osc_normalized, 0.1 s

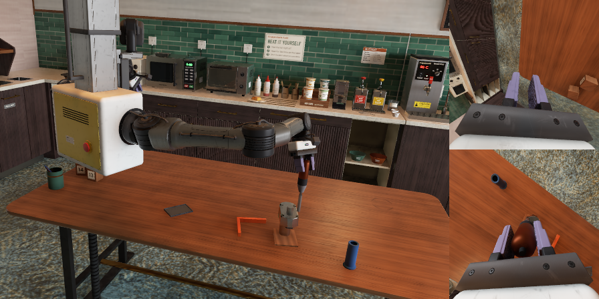R 456 -628 347, -16 -36 -92, -92 40 1, 36. L 526 403 469, 55 15 -82, -79 -21 -57, 20. Base. Camera -808 -1176 867, 76 56 -33, 61 -79 6

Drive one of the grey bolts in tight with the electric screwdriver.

[0.002, -0.002, -0.025, 0.000, 0.000, 0.000, 0.44, 0.000, 0.000, 0.000, 0.000, 0.000, 0.000, 0.58, 0.000, 0.000, 0.000]
